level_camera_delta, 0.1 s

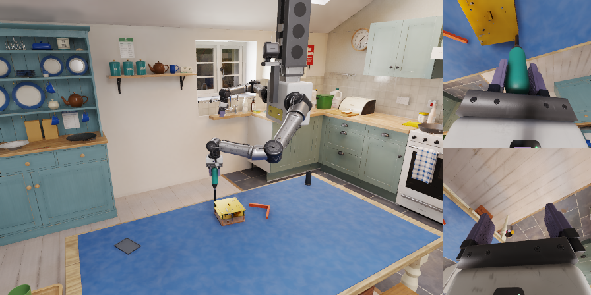R -8 459 2294, -17 98 -2, -10 0 99, 94. L -46 648 1503, 0 100 1, -100 0 3, 36. Base. Camera 912, 0 31 95, 100 1 0

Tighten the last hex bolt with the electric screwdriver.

R500500500 L501504499499500500464 B500500500
